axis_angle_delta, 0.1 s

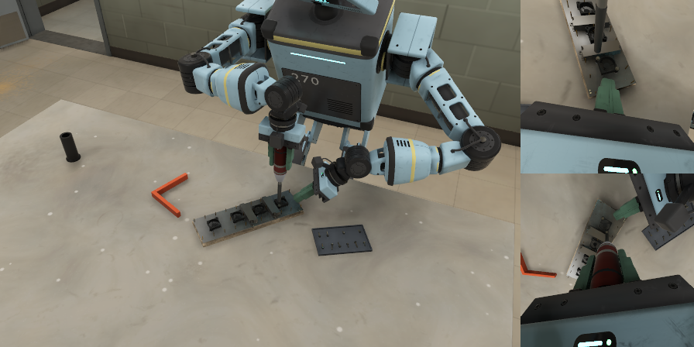R 488 18 191, 1 -1 -100, -1 100 -1, 37. L 442 61 41, 26 -69 -68, -93 -36 0, 0. Base. Camera 1352 357 921, -70 -32 -64, -42 91 0

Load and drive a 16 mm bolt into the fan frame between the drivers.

right position: -0.3 0.0 1.5; rotation: 0.93 -0.09 -0.35 0.6; gripper: 2.7
left position: 0.2 1.7 2.0; rotation: 0.22 0.74 0.63 6.1; gripper: 1.5
base: 0.0 0.0 0.0
